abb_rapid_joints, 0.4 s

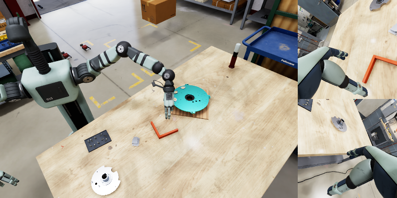R joints 138 41 29 90 18 -39 -83, 550 -236 177, 0 0 -100, 51 86 0, 81, tips 13 -10 103, 20 90 104, 5 89 105, -8 34 55. L joints 161 55 -26 68 -4 -52 -72, 456 593 177, 0 0 -100, -94 34 0, 81, tips 13 11 103, 20 -89 104, 5 -89 105, -9 -34 56. Torso joints 628. Base. Camera 1076 319 983, -67 19 -72, 34 94 -7
T_ROB_R: MoveAbsJ [138.4,41.3,28.5,89.9,18.5,-39.4,-83.2], vmax, fine, tool0;
T_ROB_R: g_MoveTo 80.6;
T_ROB_R: Set_thumb [12.7,-10.2,103.0];
T_ROB_R: Set_index [19.8,89.5,104.1];
T_ROB_R: Set_middle [5.4,88.9,105.1];
T_ROB_R: Set_ring [-8.2,33.9,55.5];
T_ROB_L: MoveAbsJ [160.8,55.0,-25.8,67.7,-3.8,-52.2,-72.1], vmax, fine, tool0;
T_ROB_L: g_MoveTo 80.6;
T_ROB_L: Set_thumb [13.2,10.6,103.2];
T_ROB_L: Set_index [19.7,-88.8,104.4];
T_ROB_L: Set_middle [5.2,-89.5,105.2];
T_ROB_L: Set_ring [-8.7,-34.0,55.6];
Set_torso [628.0];
Set_base [0.0,0.0,0.0];

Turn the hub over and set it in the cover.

T_ROB_R: MoveAbsJ [138.3,41.3,28.5,89.8,18.4,-39.5,-83.2], vmax, fine, tool0;
T_ROB_R: Set_thumb [12.4,-10.5,102.9];
T_ROB_R: Set_index [19.8,89.5,104.5];
T_ROB_R: Set_middle [5.5,89.5,105.0];
T_ROB_R: Set_ring [-8.2,33.4,54.7];
T_ROB_L: MoveAbsJ [161.3,53.0,-25.1,71.2,-3.9,-50.9,-71.5], vmax, fine, tool0;
T_ROB_L: g_MoveTo 62.0;
T_ROB_L: Set_thumb [12.6,-1.4,104.3];
T_ROB_L: Set_index [19.6,-74.2,105.5];
T_ROB_L: Set_middle [5.2,-76.1,105.2];
T_ROB_L: Set_ring [-8.7,-33.8,55.2];
